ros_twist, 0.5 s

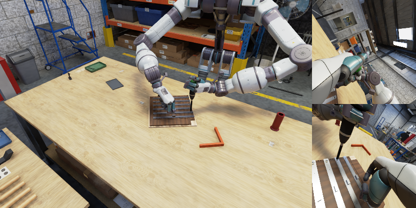R 715 -95 60, 0 1 -100, 45 89 1, 1, tips 24 43 133, 27 73 135, 9 54 93. L 596 -47 238, 3 -97 22, -100 -5 -7, 0, tips 85 -117 98, 31 -60 103, 7 -52 92. Base. Camera 1591 313 844, -70 -39 -60, -47 88 -3

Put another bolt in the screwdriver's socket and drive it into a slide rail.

right_twist: {linear: {x: 0.000, y: 0.000, z: 0.000}, angular: {x: 0.00, y: 0.00, z: 0.00}}
right_gripper: {position: 0.000}
right_thumb: {thumb_x: 0.000, thumb_y: 0.000, thumb_z: 0.000}
right_index: {index_x: 0.000, index_y: 0.000, index_z: 0.000}
right_middle: {middle_x: 0.000, middle_y: 0.000, middle_z: 0.000}
left_twist: {linear: {x: -0.005, y: 0.003, z: -0.005}, angular: {x: 0.00, y: 0.01, z: -0.09}}
left_gripper: {position: 0.000}
left_thumb: {thumb_x: 0.000, thumb_y: 0.000, thumb_z: 0.000}
left_index: {index_x: 0.000, index_y: 0.000, index_z: 0.000}
left_middle: {middle_x: 0.000, middle_y: 0.000, middle_z: 0.000}
cmd_vel: {linear: {x: 0.000, y: 0.000}, angular: {z: 0.000}}
